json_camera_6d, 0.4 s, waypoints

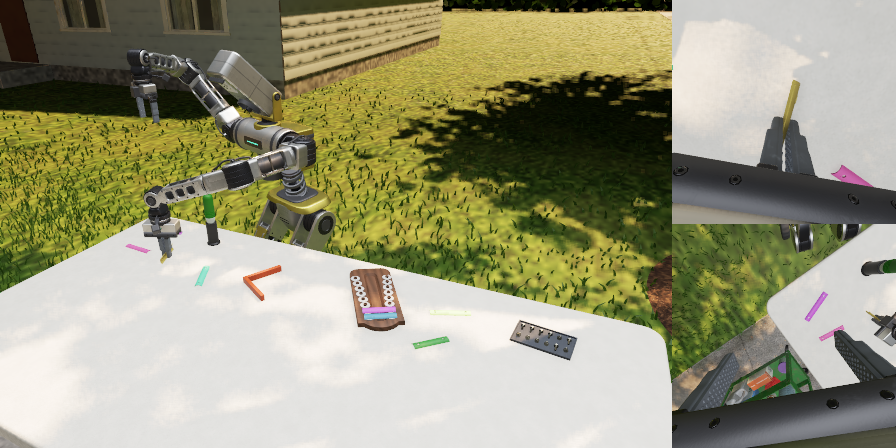R -694 -399 1826, 2 90 43, 67 31 -67, 110. L -576 101 1676, 2 90 43, -100 -1 7, 5. Base. Camera 835, -2 -90 -43
{"right": {"position": [-0.694, -0.399, 1.826], "rotation": [0.741, -0.302, 0.600, 0.672, 0.307, -0.674], "gripper": 0.110}, "left": {"position": [-0.576, 0.101, 1.676], "rotation": [-0.068, 0.432, -0.899, -0.997, -0.013, 0.070], "gripper": 0.005}, "base": [0.000, 0.000, 0.000]}

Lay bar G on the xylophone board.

{"right": {"position": [-0.693, -0.399, 1.826], "rotation": [0.741, -0.302, 0.600, 0.672, 0.307, -0.674], "gripper": 0.110}, "left": {"position": [-0.438, 0.108, 1.617], "rotation": [0.280, 0.301, -0.911, -0.960, 0.111, -0.258], "gripper": 0.006}, "base": [0.000, 0.000, 0.000]}
